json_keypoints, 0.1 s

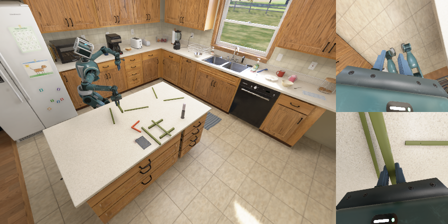R 187 -687 148, 0 0 -100, 100 3 0, 17. L 429 -30 282, 0 0 -100, -58 -82 0, 34. Base. Camera -71 -2138 1183, 43 65 -63, 85 -52 4
{"right": {"points": [186.9, -687.3, 268.2, 168.6, -688.0, 148.2, 205.8, -687.0, 148.3]}, "left": {"points": [429.1, -29.9, 402.0, 413.9, -52.4, 282.0, 445.0, -8.1, 282.0]}, "base": [0.0, 0.0, 0.000]}

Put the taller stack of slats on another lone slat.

{"right": {"points": [163.9, -712.2, 268.6, 154.4, -711.4, 148.6, 174.3, -713.1, 148.7]}, "left": {"points": [429.2, -29.7, 402.3, 413.9, -52.2, 282.3, 445.0, -7.9, 282.3]}, "base": [0.0, 0.1, 0.000]}
